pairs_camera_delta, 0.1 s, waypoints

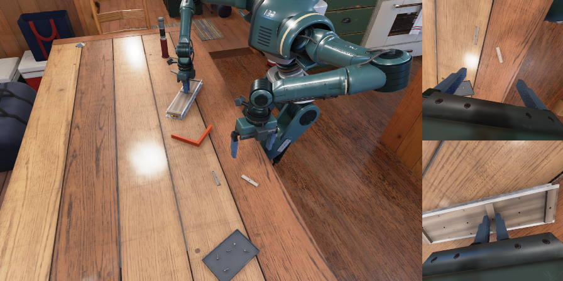R -121 -252 1390, 0 72 69, 27 -66 70, 13. L 128 28 876, -2 74 68, 95 -20 25, 110. Base. Camera 822, 0 -72 -69

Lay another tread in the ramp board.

R: position x=+0 y=+0 z=+1 rotation rx=-0.3 ry=+0.2 rz=-0.2 grip=-3 | L: position x=+9 y=+24 z=+30 rotation rx=+0.7 ry=-9.3 rz=-9.9 | base forward=+0 left=+0 turn_left=+0.0
